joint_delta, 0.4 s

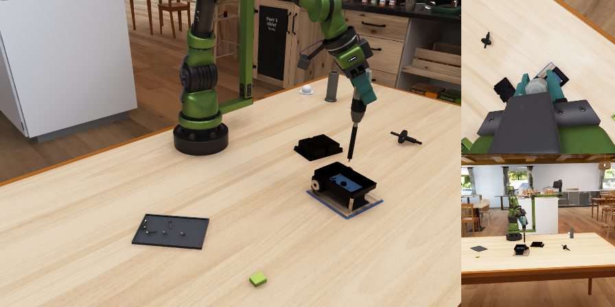R joints 10 10 18 100 9 56 -68, 453 125 254, 35 39 -85, 74 -67 0, 35. Camera 875 -647 553, -66 58 -48, 66 75 0

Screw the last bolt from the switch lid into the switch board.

R505601488404478503482490
